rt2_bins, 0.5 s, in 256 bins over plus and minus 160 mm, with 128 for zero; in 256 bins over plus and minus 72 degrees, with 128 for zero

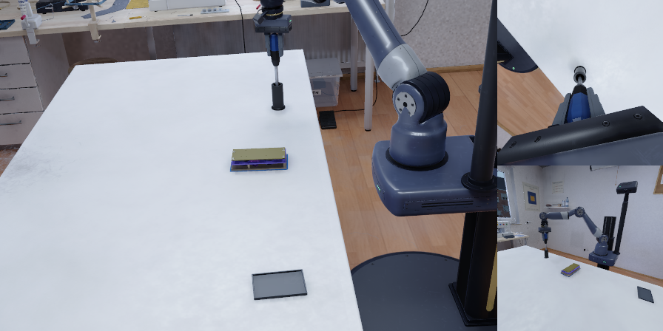R 420 -476 200, -1 0 -100, 96 -29 -1, 28. Base. Camera 447 1427 900, 4 -86 -51, -100 0 -8

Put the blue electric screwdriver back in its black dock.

0 128 130 85 128 128 128 255 128 128 128
